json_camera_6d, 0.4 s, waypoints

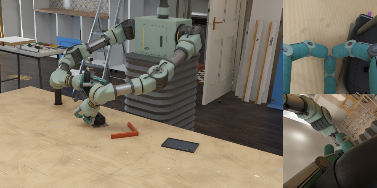R -196 -45 1823, 96 12 -26, 28 -25 93, 26, tips 0 27 135, 13 13 155, -15 7 155. L -287 116 1827, -44 49 75, 34 -68 65, 8, tips 0 12 132, 10 -6 132, -10 -6 133. Base. Camera 689, 3 -96 -29
{"right": {"position": [-0.196, -0.045, 1.823], "rotation": [-0.047, 0.962, 0.271, 0.280, -0.248, 0.928], "gripper": 0.026, "thumb": [0.000, 0.027, 0.135], "index": [0.013, 0.013, 0.155], "middle": [-0.015, 0.007, 0.155]}, "left": {"position": [-0.287, 0.116, 1.827], "rotation": [-0.830, -0.541, -0.133, 0.341, -0.682, 0.647], "gripper": 0.008, "thumb": [0.000, 0.012, 0.132], "index": [0.010, -0.006, 0.132], "middle": [-0.010, -0.006, 0.133]}, "base": [0.000, 0.000, 0.000]}

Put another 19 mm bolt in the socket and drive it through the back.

{"right": {"position": [-0.196, -0.035, 1.826], "rotation": [-0.035, 0.964, 0.265, 0.279, -0.245, 0.929], "gripper": 0.027, "thumb": [0.003, 0.035, 0.128], "index": [0.013, 0.009, 0.155], "middle": [-0.014, 0.004, 0.155]}, "left": {"position": [-0.288, 0.117, 1.827], "rotation": [-0.831, -0.541, -0.133, 0.340, -0.683, 0.647], "gripper": 0.008, "thumb": [0.000, 0.012, 0.132], "index": [0.010, -0.006, 0.132], "middle": [-0.011, -0.006, 0.132]}, "base": [0.000, 0.000, 0.000]}
